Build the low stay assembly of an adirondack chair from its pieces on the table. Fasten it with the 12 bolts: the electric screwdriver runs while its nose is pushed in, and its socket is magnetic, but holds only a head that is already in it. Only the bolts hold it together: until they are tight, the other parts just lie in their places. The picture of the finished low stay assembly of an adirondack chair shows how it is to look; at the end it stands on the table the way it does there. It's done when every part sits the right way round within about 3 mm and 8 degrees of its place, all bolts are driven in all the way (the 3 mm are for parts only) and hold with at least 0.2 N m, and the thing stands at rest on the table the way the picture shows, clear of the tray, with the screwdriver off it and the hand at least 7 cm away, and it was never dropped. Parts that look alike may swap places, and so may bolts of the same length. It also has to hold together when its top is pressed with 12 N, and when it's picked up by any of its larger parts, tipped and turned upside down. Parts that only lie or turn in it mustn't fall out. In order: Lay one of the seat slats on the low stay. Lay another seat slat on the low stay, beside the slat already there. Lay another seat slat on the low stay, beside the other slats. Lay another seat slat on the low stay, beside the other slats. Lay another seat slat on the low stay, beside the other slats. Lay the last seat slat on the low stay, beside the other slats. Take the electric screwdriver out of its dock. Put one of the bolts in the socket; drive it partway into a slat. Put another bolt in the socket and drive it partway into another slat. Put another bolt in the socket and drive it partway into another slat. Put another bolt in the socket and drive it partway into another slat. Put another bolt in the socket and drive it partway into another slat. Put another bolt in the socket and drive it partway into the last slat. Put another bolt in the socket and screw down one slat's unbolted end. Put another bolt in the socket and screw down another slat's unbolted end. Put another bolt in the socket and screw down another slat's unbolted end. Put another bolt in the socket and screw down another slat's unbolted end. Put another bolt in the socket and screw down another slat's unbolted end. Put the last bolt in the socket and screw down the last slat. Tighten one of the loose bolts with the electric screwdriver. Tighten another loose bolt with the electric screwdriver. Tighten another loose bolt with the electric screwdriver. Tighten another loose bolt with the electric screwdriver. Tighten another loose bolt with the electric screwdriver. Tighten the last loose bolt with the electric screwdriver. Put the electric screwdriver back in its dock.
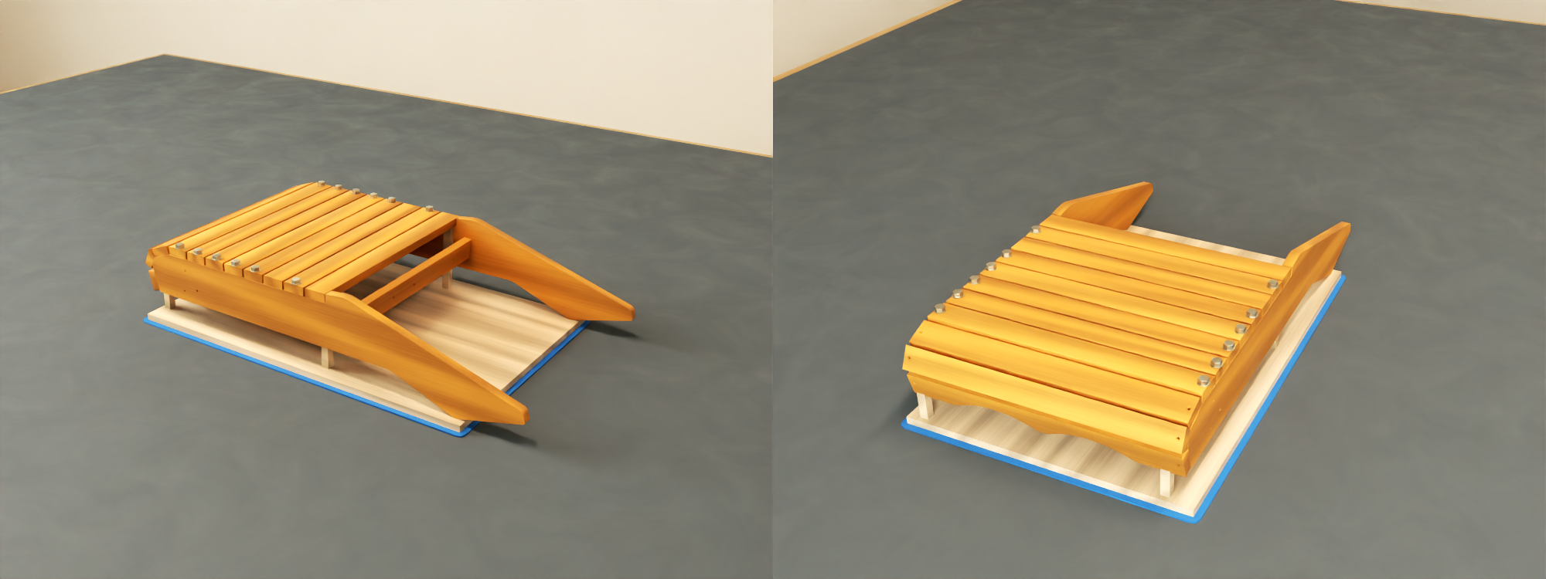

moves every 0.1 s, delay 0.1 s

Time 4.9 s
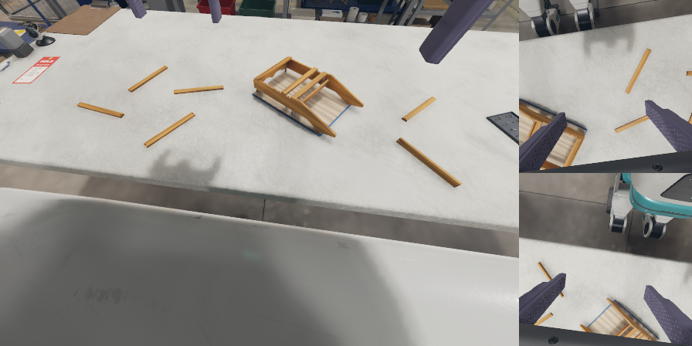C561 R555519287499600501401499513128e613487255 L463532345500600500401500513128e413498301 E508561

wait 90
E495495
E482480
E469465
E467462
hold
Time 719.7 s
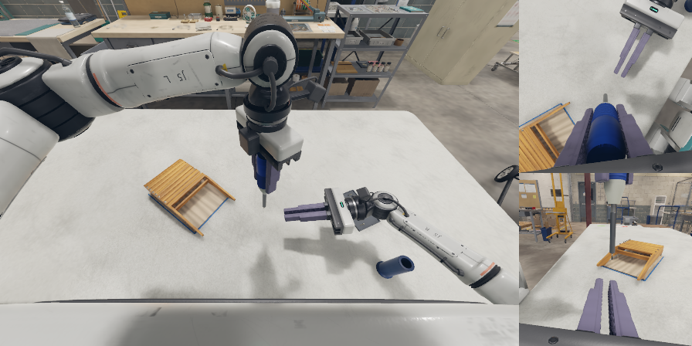C552 R521622304404526500505516599010e615586239 L502584307501600500559499419037e428529301 E500552

R523507512472509487500 L472504521500490500500
R522506512472511487500 L472503521500490501500
R522507511472512487500 L472503521500489501500
R522507511473514486500 L472503521500489500500
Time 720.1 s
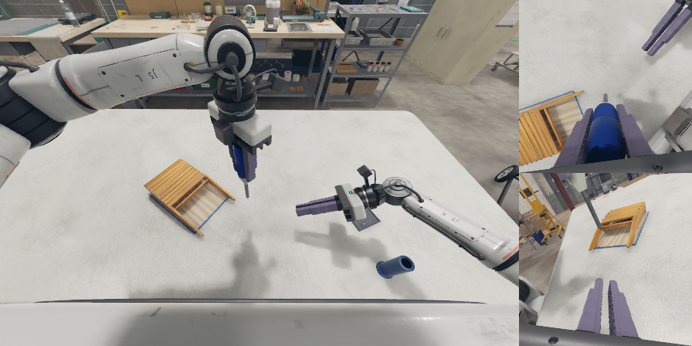C552 R531624310410545499525553581010e621577244 L489586316501600500571499430037e418531298 E500552

R522507511474515486500 L472503520500489500500
R522506511475516487500 L472503520500489500500
R522507511476517486500 L473504520500489500500
R522507511476519486500 L472504521500490500500
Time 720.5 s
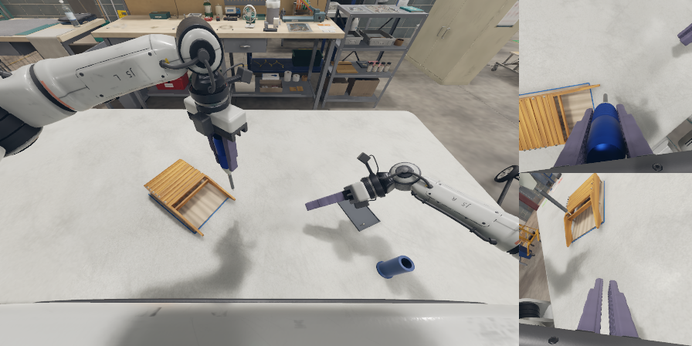C552 R540627315421562497554570547010e624570249 L477588326501600499582499443037e409532295 E500552

R523506511477520486500 L472503522501490501500
R524506511479521486500 L472503522501489501500
R523506511480522486500 L472503521500489500500
R523505511480522486500 L472503521500490500500
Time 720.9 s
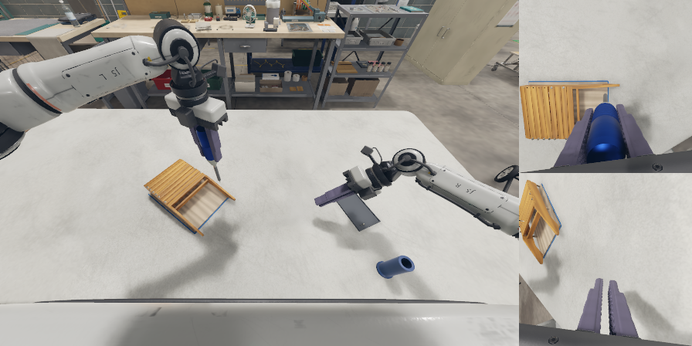C552 R551630320435576496576565502010e625565254 L464590335501600500590499457037e403533293 E500552

R523505511482523486500 L472503521501489500500
R523506511483525485500 L472503521501489500500
R523506512484526485500 L472502520500490500500
R523505512486526486500 L472503520500490500500
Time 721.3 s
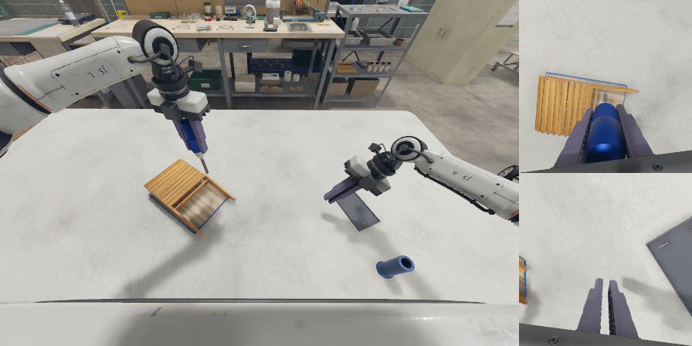C552 R561633326452587494580542458010e623562259 L451592345501600500596499473037e400534291 E500552

R524505511487526485500 L472504521500489501500
R524504511489527485500 L473503521501489501500
R524505511490527485500 L473503521501489500500
R522508509492526486500 L474503519501490500500
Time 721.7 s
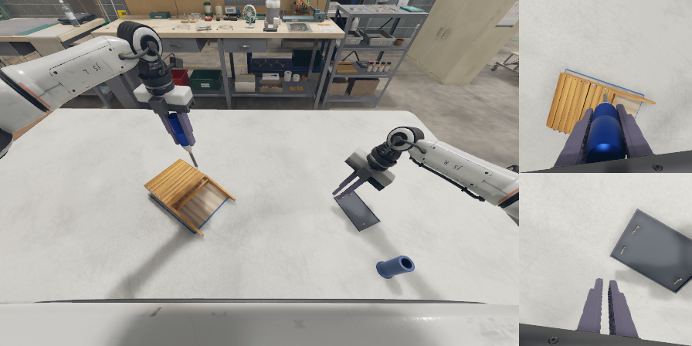C552 R572635331470595493562514422010e621560265 L439594354501600500599499489037e399534290 E500552

R517512508494521489500 L478503515500492501500
R513515506496514492500 L485504511500494501500
R506515503499507496500 L493506506
R502512500 L497506502
